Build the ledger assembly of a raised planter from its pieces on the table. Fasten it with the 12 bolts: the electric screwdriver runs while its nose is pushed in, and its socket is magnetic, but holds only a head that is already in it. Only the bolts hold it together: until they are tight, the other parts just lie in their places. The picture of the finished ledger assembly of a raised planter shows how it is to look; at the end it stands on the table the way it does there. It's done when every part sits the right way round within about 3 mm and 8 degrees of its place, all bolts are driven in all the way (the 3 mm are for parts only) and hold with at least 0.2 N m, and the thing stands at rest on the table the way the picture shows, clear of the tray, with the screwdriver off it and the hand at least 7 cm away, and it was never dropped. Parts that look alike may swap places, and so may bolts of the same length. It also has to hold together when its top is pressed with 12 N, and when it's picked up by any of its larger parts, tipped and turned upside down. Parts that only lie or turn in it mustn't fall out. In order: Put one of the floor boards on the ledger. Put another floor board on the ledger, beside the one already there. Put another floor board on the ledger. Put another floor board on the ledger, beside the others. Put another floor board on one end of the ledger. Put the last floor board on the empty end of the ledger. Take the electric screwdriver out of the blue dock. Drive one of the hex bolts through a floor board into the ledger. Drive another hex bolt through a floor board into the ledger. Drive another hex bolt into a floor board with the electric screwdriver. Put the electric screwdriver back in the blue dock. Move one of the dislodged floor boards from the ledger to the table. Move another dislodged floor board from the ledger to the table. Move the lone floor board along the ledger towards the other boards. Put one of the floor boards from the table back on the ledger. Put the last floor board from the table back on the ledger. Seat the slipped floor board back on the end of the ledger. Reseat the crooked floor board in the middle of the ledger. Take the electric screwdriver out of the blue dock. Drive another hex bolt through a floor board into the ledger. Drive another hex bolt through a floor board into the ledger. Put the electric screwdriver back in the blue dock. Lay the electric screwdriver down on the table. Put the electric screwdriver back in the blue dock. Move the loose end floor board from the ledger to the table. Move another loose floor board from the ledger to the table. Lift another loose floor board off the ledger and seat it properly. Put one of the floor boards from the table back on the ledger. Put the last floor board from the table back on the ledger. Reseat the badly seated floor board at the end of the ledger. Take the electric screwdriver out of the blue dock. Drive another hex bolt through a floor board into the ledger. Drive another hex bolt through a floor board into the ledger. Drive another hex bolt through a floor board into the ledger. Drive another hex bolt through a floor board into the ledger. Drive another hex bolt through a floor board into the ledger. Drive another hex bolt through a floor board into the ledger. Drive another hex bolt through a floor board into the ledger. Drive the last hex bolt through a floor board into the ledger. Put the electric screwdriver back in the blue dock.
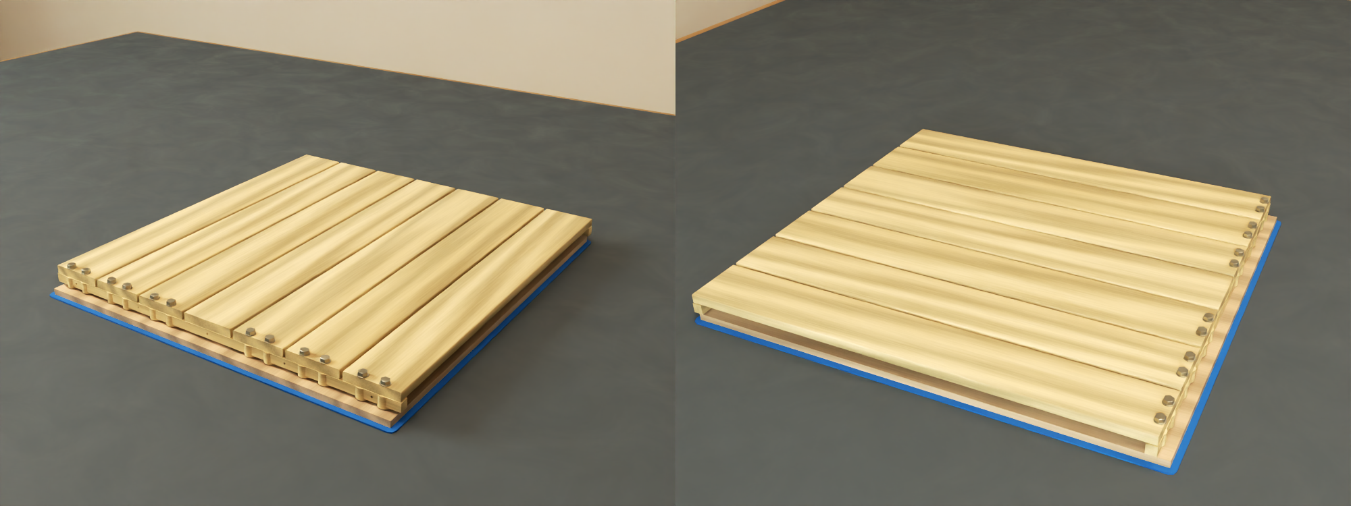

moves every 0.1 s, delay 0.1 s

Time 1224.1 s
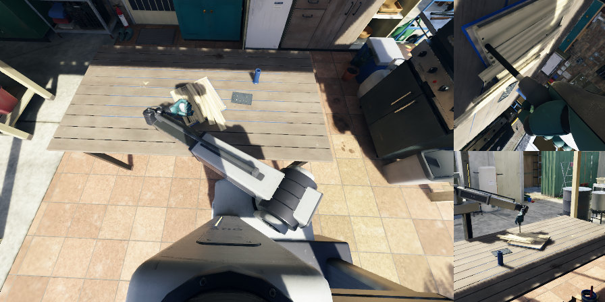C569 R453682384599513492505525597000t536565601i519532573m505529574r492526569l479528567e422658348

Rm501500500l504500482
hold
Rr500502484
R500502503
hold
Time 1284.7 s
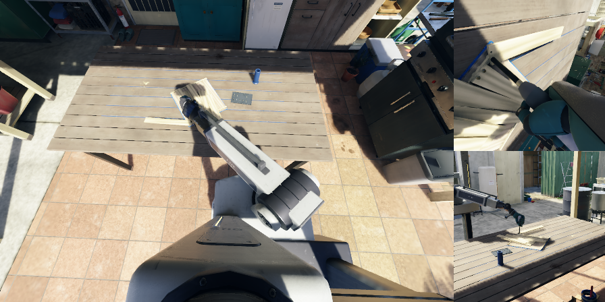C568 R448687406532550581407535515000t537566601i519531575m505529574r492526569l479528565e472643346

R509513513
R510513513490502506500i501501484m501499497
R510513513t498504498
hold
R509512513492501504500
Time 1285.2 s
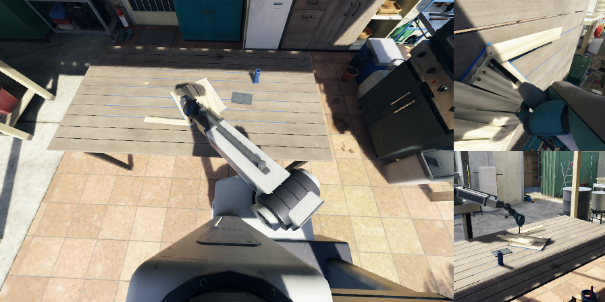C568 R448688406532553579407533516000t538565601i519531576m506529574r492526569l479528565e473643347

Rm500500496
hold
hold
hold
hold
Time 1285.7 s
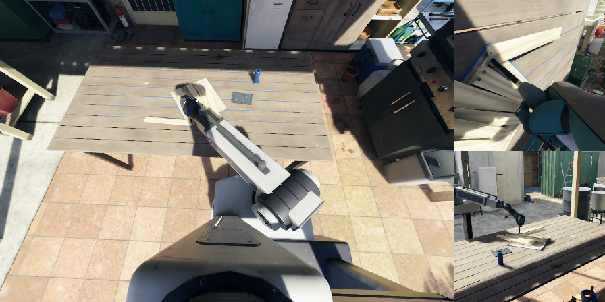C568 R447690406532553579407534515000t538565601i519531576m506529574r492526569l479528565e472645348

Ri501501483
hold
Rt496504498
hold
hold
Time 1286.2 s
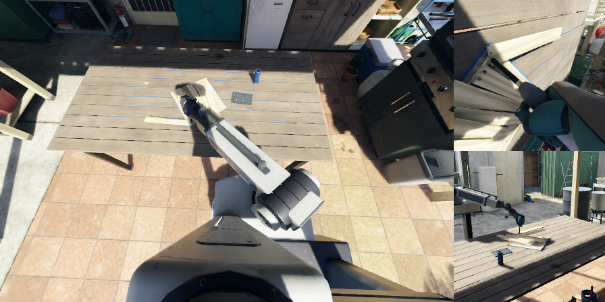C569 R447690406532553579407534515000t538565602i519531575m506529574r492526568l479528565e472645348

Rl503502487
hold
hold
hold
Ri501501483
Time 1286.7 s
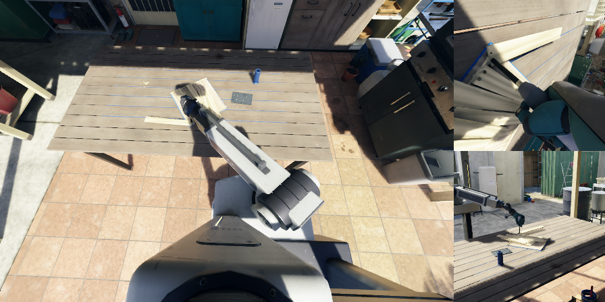C569 R447690406532553579407534515000t538565602i519531575m506529574r491526568l479528565e472645348

hold
hold
hold
Rm500501496
hold
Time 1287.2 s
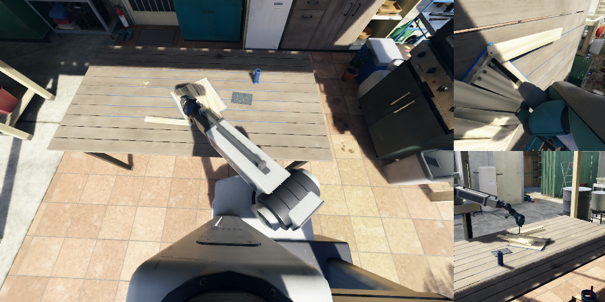C568 R447690406532553579407535515000t538565602i519531575m506529574r491526568l479528565e472645348

Rr501502485
hold
Rt497505498
Ri500501482
Rm500500496
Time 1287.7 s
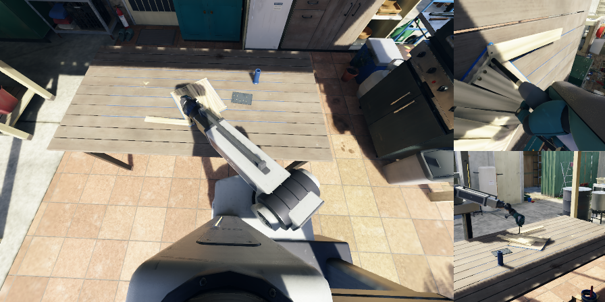C568 R447690406532553579407535514000t538565602i519531575m505529574r492526568l479528565e472645348

hold
hold
hold
Rl503501487
Rt496506497
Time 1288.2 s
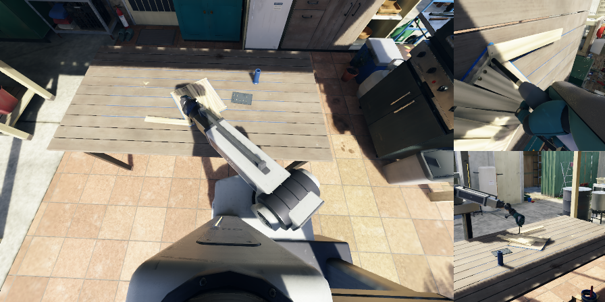C569 R447690406532553579408535514000t538565602i519531575m505529574r492526568l479528565e472645348

hold
Rm501499496
hold
Rt496506496
Rl503501487
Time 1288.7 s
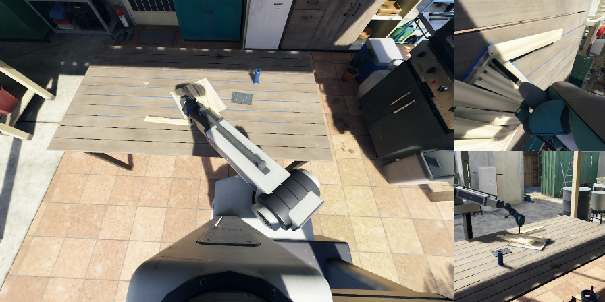C568 R447690406532552579408536514000t538565602i519531575m506529574r492526568l479528565e472645348

Ri501501483
Rm500500497
hold
hold
Rl503501486
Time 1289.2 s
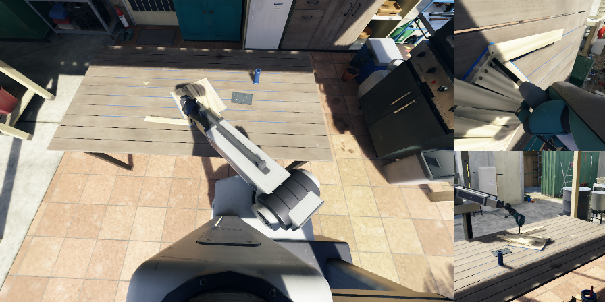C568 R447690406533553579408536514000t538566601i519531575m506529574r492526568l479528564e472645348

Rr500502486
Rt497505498
hold
Rl504501486
Rm499500497
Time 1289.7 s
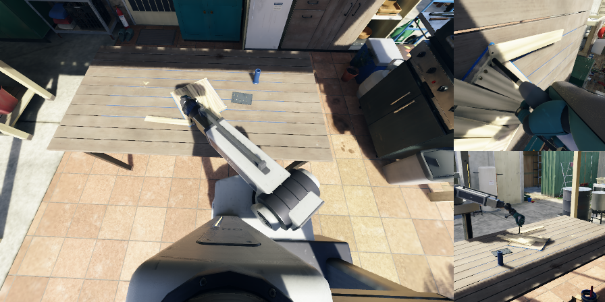C569 R447690406533553579408536514000t538565602i519531575m506529574r492526568l479528564e472645348

hold
Rr500502487
R501501502500500500500
hold
hold
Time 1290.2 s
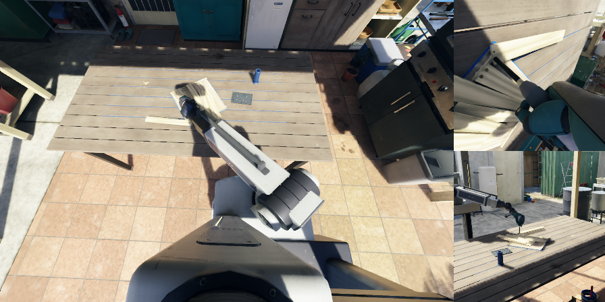C569 R447689405534547581410540515000t538566601i519532574m505529573r492526568l479528564e470645345

Rm500500498
R504505507t496504498i500501484
Rm501500498
hold
Rr500502488
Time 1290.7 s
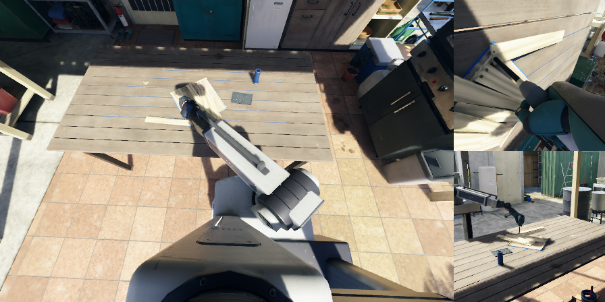C569 R447689404534547581409539515000t538566601i519532574m506529573r492526568l479528564e470645344

Rt496503498l504500486
Rm500500499
hold
Ri500500483
Rr501502488
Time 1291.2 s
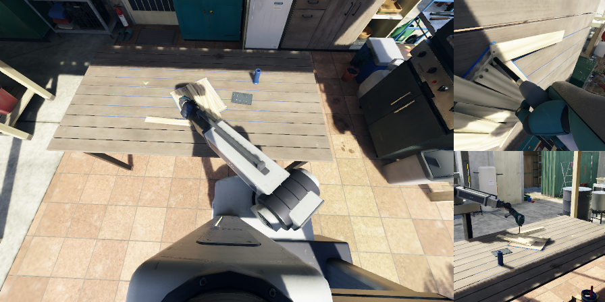C569 R447689404534547581409539515000t538566601i519532574m506529574r491526568l479528564e470645344

hold
Rt496503499
Rl504501487
hold
Rr500502489
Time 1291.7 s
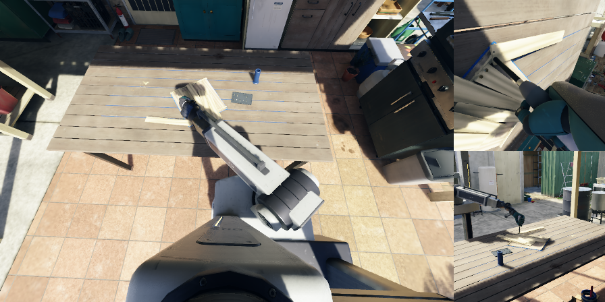C569 R447689404534547581409539515000t538565601i519531574m506529574r492526568l479528564e470645344

hold
hold
hold
Rt497503499
Rr501502489
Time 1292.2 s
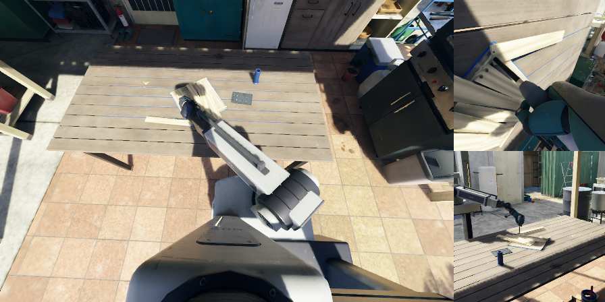C569 R447689404534547581409539515000t538565601i519531574m506529574r492526568l479528564e470645344

hold
hold
hold
Rm500501499
Rr500502490l503502487
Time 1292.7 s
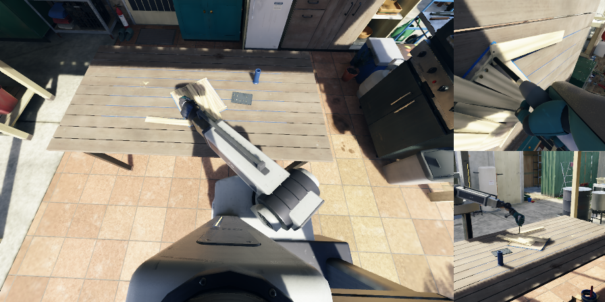C569 R447689404534547581409539515000t538565601i519531574m506529574r492526568l479528564e470645344

Rt497504498
hold
Rm500500499
hold
hold
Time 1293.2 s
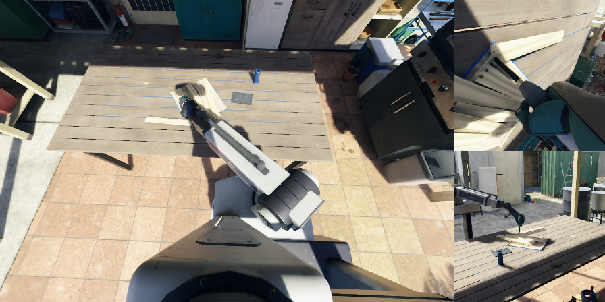C569 R447689404534547581409539515000t538565601i519531574m506529574r492526568l479528564e470645344

Rm500499499
Rt496505498r501501490
hold
hold
hold
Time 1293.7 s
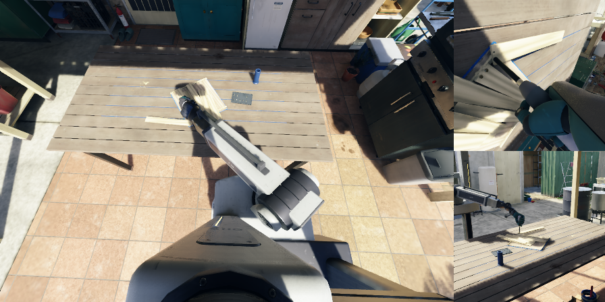C569 R447689404534547581409539515000t538565602i519531574m506529574r492526568l479528564e470645344

Rl503501488
hold
hold
Rr500500490
hold
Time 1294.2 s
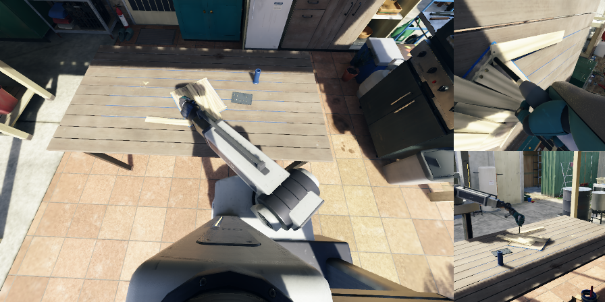C569 R447689404534547581409539515000t538565602i519531574m506529574r492526568l479528564e470645344

hold
R504505507
R506505506494502506500
R507506506494501507500t497506497r500501491
R508506506495501507500l504500488
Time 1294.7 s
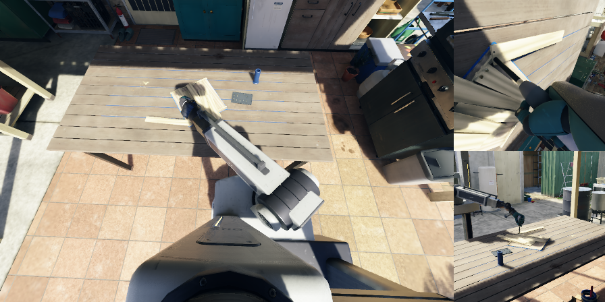C569 R447689404533548581409538515000t538565602i519531574m506529574r492526568l479528564e471645344

R509507507494501507500
hold
hold
hold
Rm500501499
